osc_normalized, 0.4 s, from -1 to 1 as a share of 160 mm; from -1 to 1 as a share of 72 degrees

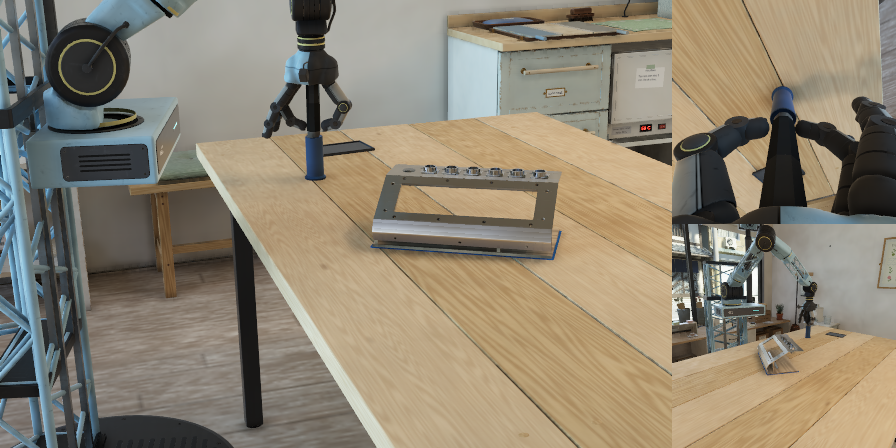R 436 467 113, -2 3 -100, -97 26 3, 32, tips 0 -30 158, 30 97 175, 0 24 160, -30 97 175. Camera 409 -1680 579, 3 95 -31, 100 -4 -3

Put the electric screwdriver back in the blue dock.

[0.000, 0.000, 0.000, 0.000, 0.000, 0.000, 0.39, 0.000, 0.003, 0.001, 0.000, 0.093, -0.067, 0.000, 0.020, 0.001, 0.000, 0.099, -0.067]
